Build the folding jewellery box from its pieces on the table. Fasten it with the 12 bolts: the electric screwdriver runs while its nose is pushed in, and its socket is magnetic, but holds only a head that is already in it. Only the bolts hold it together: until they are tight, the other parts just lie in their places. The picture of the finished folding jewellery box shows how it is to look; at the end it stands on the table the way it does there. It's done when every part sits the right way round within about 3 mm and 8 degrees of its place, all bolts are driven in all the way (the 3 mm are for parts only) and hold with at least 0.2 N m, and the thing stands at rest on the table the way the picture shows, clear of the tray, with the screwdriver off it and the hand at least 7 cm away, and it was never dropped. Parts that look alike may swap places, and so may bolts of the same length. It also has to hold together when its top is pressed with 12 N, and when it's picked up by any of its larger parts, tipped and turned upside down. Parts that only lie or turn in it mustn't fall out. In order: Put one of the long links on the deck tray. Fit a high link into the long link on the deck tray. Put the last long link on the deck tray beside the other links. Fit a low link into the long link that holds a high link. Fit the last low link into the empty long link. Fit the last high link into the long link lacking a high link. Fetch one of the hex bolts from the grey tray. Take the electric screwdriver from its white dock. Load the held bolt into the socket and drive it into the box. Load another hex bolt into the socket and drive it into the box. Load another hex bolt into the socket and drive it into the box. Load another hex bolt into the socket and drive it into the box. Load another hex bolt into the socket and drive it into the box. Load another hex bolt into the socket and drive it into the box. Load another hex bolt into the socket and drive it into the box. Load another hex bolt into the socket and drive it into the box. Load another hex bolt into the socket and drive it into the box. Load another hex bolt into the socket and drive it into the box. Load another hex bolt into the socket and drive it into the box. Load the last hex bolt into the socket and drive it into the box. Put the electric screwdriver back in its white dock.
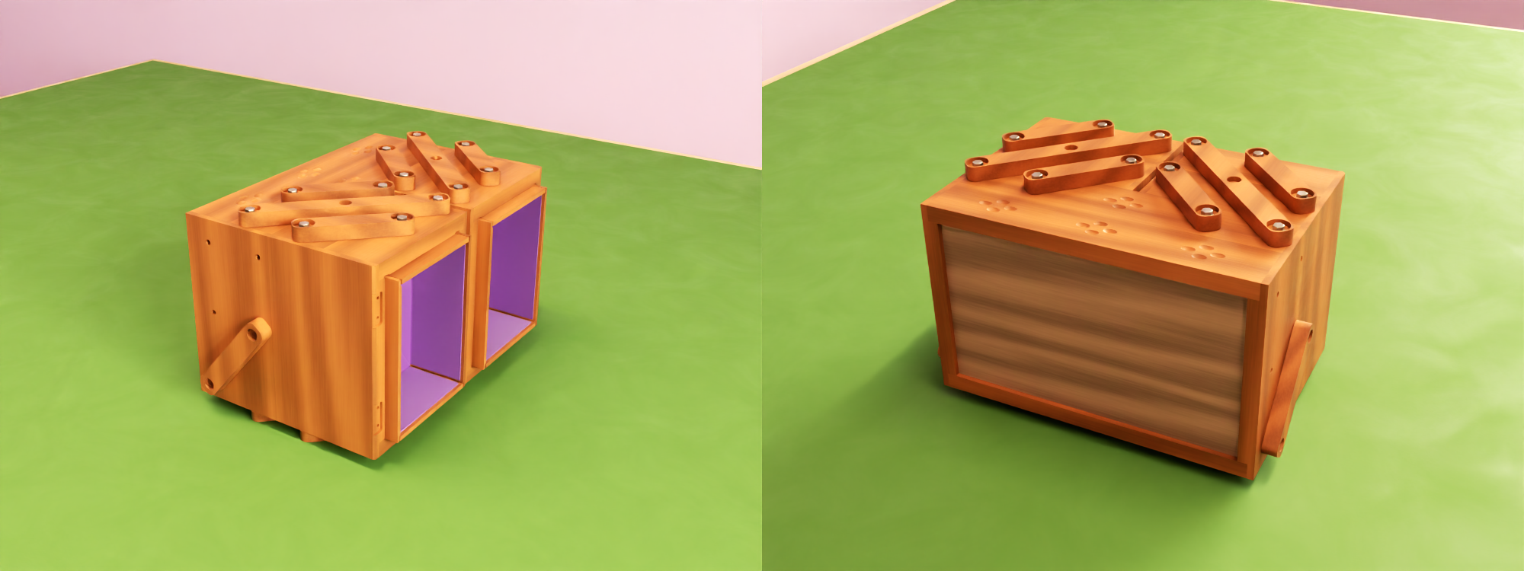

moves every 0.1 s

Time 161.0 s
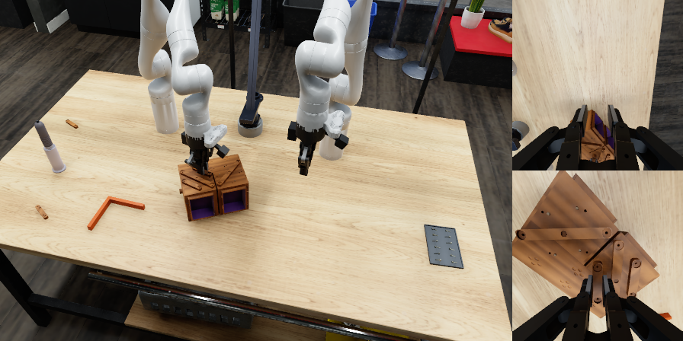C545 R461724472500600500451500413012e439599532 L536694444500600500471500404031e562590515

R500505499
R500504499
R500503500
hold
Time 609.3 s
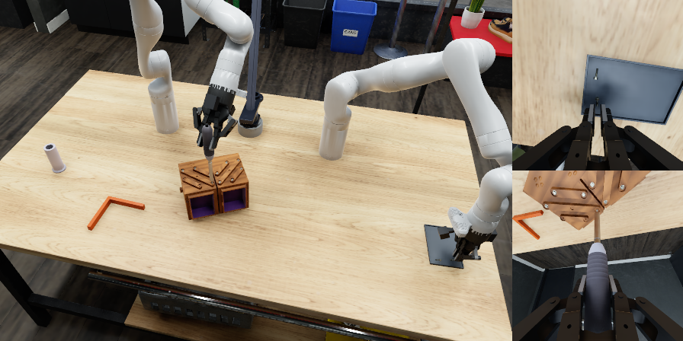C545 R468687459472575440590499457028e426594537 L651758417500600500501500600008e632629476

R500503500 L500510500
R500502500 L500506500
R500501500 L501503500
R500501500 L500503500
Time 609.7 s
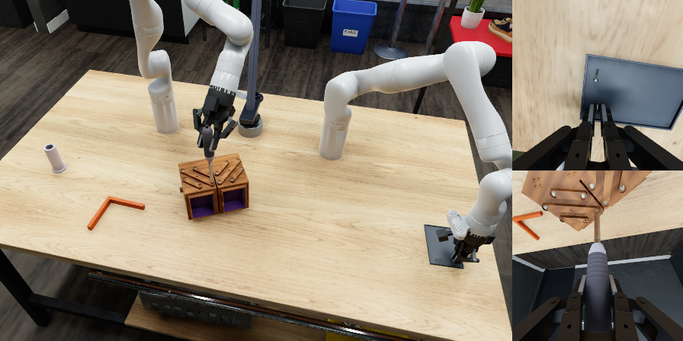C545 R468688459472575440590499457028e426594536 L651760417500600500501500600008e633630475

R501501501
hold
R500500501
hold
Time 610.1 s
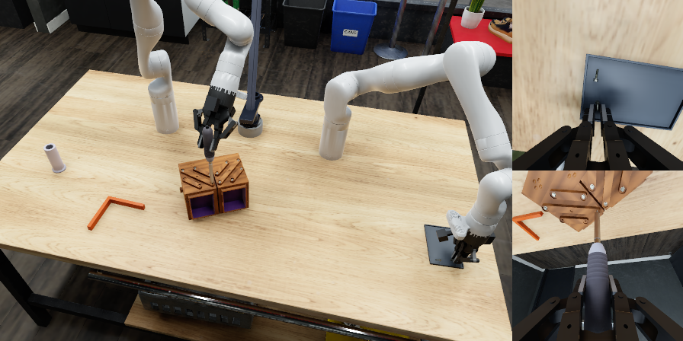C545 R468688460472575440590499457028e426594536 L651760417500600500501500600008e632630475

R499500499
R500499499
R501500500
R502501501
